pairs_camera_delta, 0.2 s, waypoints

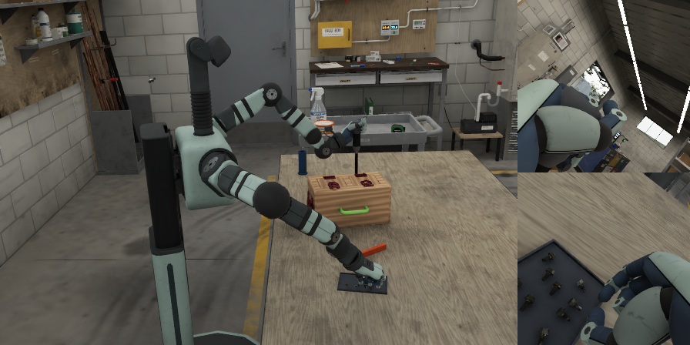R 334 335 1552, 8 79 61, 99 0 -14, 2, tips 14 29 90, 15 51 91, 6 37 63, -8 34 55. L 422 -187 1972, 86 -19 -48, -29 58 -76, 0, tips 32 -53 87, 17 -31 67, 5 -27 63, -7 -24 57. Base. Camera 892, -5 -94 -34

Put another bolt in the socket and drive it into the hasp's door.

R: position x=+0 y=+0 z=+0 grip=-1 thumb thumb_x=+0 thumb_y=+0 thumb_z=+0 index index_x=+0 index_y=+0 index_z=+0 middle middle_x=+0 middle_y=-1 middle_z=-1 ring ring_x=+0 ring_y=+0 ring_z=+1 | L: position x=+0 y=+5 z=+3 rotation rx=-0.5 ry=+0.2 rz=-0.2 thumb thumb_x=-3 thumb_y=-11 thumb_z=-6 index index_x=+1 index_y=-5 index_z=-24 middle middle_x=+1 middle_y=-10 middle_z=-21 ring ring_x=+1 ring_y=-12 ring_z=-18 | base forward=+0 left=+0 turn_left=+0.0
